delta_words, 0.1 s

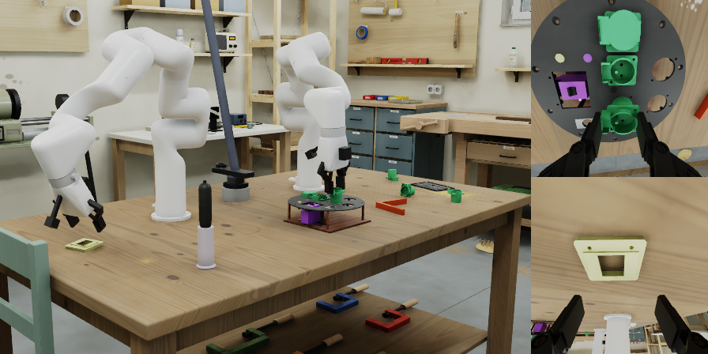R -481 437 1666, 22 88 41, -87 -1 49, 89. L 213 374 1907, 6 100 7, 72 -9 69, 46. Camera 498, 0 18 98, 100 0 0

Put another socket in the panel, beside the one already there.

L left 2 down 1 near 2 tipaway 0 close 9
